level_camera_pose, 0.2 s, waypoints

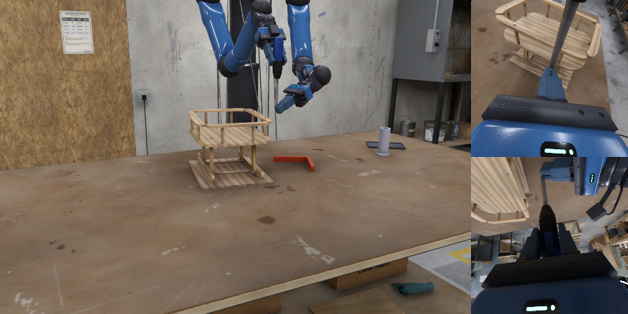R 143 44 1407, 23 78 -58, 93 0 37, 36. L 155 210 1413, -73 48 -48, -55 0 83, 2. Base. Camera 406, 0 26 96, 100 0 0
R536511602523578442593500537036 L539552603427548452445500583002 B500500500

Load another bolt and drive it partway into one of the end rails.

R536511602523578442593500537000 L539553604427548452445499583017
